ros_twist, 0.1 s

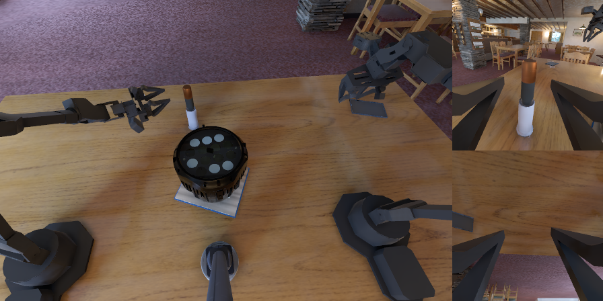R 362 -421 257, 34 5 -94, -17 99 0, 56. L 506 146 188, 38 -93 -5, -93 -38 0, 56. Head -6 54. Camera -87 -8 659, 59 -6 -81, -10 -99 0

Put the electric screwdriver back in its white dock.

finished: true
